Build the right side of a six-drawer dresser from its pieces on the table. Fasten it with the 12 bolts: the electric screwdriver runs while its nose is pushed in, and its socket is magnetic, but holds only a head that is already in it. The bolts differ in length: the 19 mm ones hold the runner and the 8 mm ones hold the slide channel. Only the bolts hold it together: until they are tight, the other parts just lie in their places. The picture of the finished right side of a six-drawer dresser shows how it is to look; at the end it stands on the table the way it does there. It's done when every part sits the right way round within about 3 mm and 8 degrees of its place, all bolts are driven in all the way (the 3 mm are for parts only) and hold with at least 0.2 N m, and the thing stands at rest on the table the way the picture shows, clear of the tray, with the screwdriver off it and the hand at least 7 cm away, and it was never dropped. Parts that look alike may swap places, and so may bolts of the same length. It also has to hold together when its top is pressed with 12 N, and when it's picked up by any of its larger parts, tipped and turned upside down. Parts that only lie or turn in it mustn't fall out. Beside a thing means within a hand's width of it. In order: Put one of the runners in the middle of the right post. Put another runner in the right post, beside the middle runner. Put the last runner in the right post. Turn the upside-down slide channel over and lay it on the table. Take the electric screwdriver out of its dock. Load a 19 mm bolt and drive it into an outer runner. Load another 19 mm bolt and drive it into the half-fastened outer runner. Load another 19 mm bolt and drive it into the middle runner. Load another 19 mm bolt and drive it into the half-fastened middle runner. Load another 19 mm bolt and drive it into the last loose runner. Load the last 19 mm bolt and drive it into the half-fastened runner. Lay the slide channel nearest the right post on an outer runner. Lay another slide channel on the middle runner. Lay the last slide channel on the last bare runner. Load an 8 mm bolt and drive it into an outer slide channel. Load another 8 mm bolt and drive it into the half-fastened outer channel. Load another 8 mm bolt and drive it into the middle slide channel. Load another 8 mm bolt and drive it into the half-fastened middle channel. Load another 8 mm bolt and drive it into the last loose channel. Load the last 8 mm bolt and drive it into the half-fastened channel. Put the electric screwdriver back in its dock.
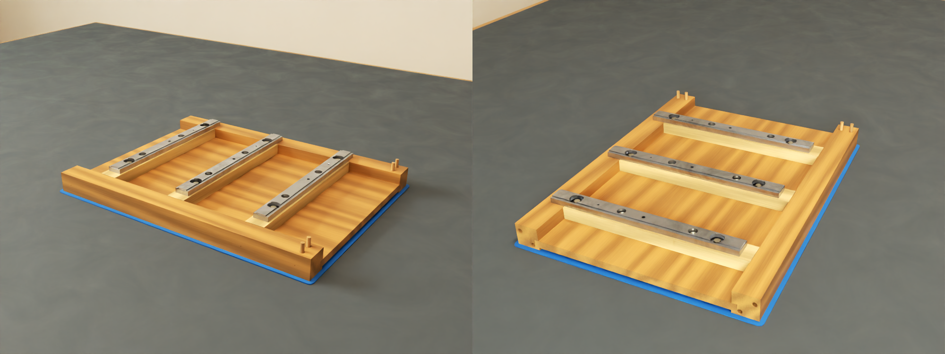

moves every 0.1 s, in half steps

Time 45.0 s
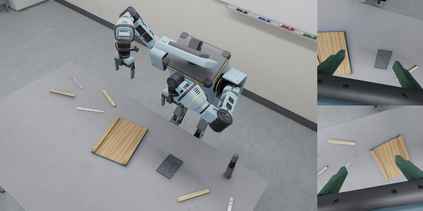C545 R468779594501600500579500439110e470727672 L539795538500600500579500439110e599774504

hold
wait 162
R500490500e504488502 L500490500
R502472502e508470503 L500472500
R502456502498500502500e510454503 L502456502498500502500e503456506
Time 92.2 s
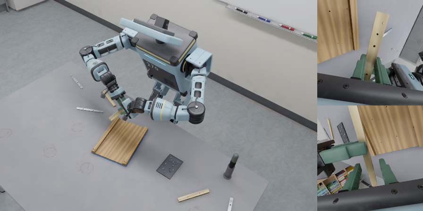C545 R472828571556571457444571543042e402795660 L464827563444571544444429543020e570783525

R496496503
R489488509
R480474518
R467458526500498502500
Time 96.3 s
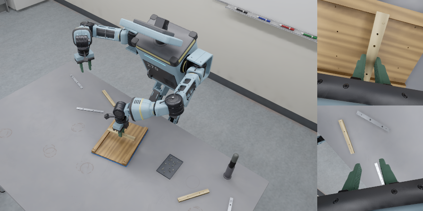C545 R404801625501600500416501446042e396770698 L468854538503600499538500592020e541778532

L509540505494500487500
L504532500
L498520500
L496508501
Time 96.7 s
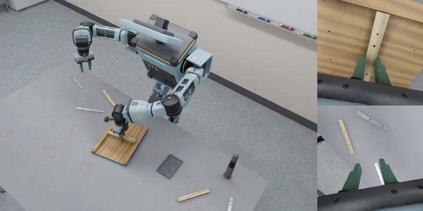C545 R404801625501600500416501446042e396770698 L468860539507600497538500592020e538781534

L494500503
hold
L496500501
L496502501501500504500
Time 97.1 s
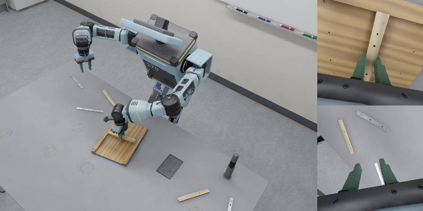C545 R404801625501600500416501446042e396770698 L468860539507600497538500592020e537781535

L496506501503500508500
L496506501503500508500
L498506502503500506500
L498508502
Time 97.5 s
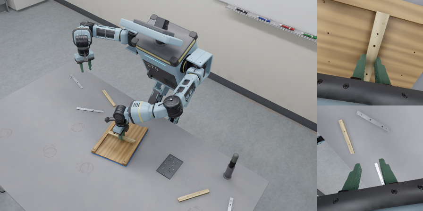C545 R404801625501600500416501446042e396770698 L468861539502600499538500592020e540782533

L500510500e500500502
L500510500
L498508500
L498506498
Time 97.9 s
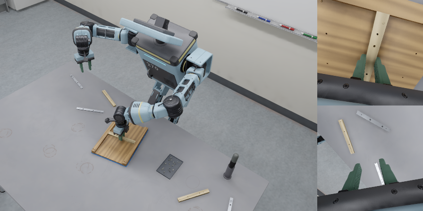C545 R404801625501600500416501446042e396769698 L468863539502600500538500592020e540782534

L498504498
L500506500
L500506502
L501506504
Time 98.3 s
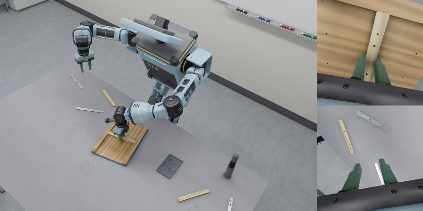C545 R404801625501600500416501446042e396769698 L468863539501600499538500592020e540782534

hold
L500506502
L500506500
hold
hold
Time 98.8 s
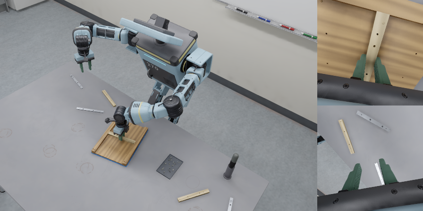C545 R404801625501600500416501446042e396770698 L468863539502600499538500592020e540782534

hold
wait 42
L500504500500502500520
hold
L500500500
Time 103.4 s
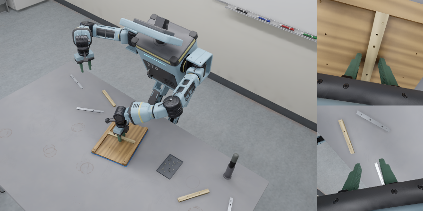C545 R404801625501600500416501446042e396770698 L468863539502600499539500592040e540783534

hold
L500496500
L500482500
L500464500
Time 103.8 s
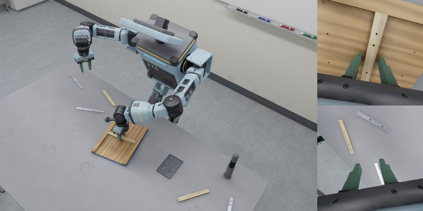C545 R404801625501600500416501446042e396770698 L468860539501600499539500592040e540782533

L500444500
L500432500
L500440498
L500460500
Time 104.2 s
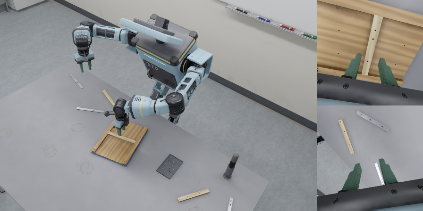C545 R404801625501600500416501446042e396769698 L468848539501600499539500592040e542775532

L500482500
hold
hold
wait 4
B501501500
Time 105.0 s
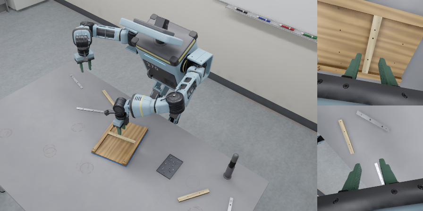C545 R404801625501600500416501446042e396769698 L468846539502600499539500592040e542774532

B509506500
B521514500
B532521500
B535522500
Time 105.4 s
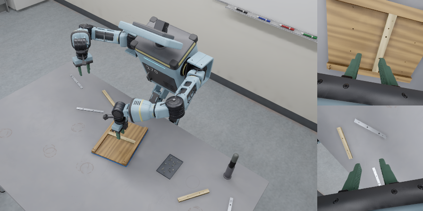C545 R403801613501600500416501446042e395769689 L467846527502600499539500592040e541774522

B529518500
B516510500
hold
hold
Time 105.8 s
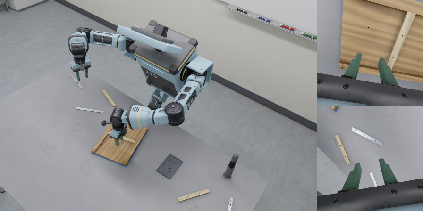C545 R402801606501600500416501446042e394769678 L466846519502600500539500592040e540774512

hold
hold
hold
hold
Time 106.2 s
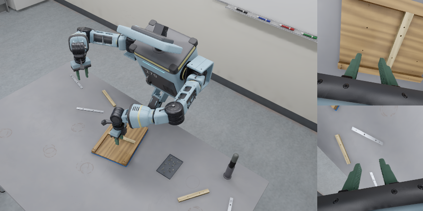C545 R402801606501600500416501446042e394769679 L466846520502600499539500592040e540774513

L500498502
hold
hold
hold
hold
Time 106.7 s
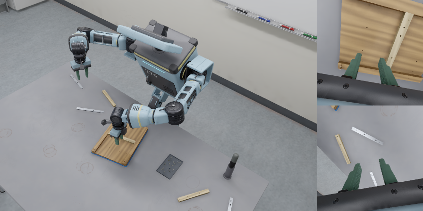C545 R402801606501600500416501446042e394769679 L466846520502600499539500592040e540774513

hold
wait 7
L504500497500498500504
L516500488500496500500
L535500474500494500500
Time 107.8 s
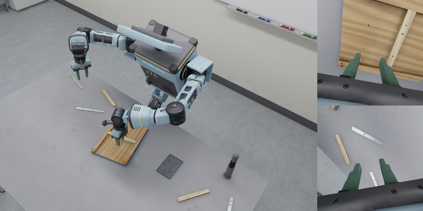C545 R402801606501600500416501446042e394769679 L469846518502600499537500593044e542773512

L555498460500490500500
L569498448500486500500
L576500443500484500500
L578500441500482500500
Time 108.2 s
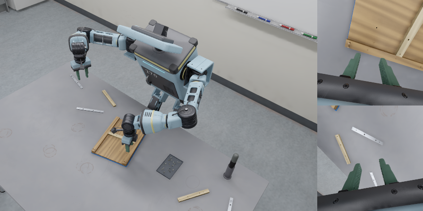C545 R402801606501600500416501446042e394769679 L484846506501600499527500596044e556773507

L578498441500482500505
L580498441500484500504e576492489
L580498441500484500500
L580498441500484500500
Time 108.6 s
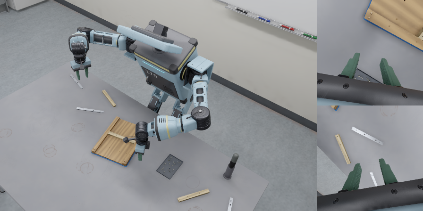C545 R402801606501600500416501446042e394770679 L502845493501600499514500599048e573772504

L580498443500484500500
L580498443500484500503
L580498441500484500500e560494507
L580498439500482500500
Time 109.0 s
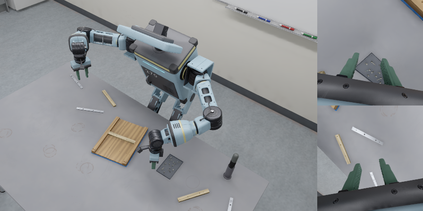C545 R402801606501600500416501446042e394769679 L520845480501600500502500600051e588771505

L578500439500482500500
L580502441500484500504
L578498441500484500500
L578498441500484500500
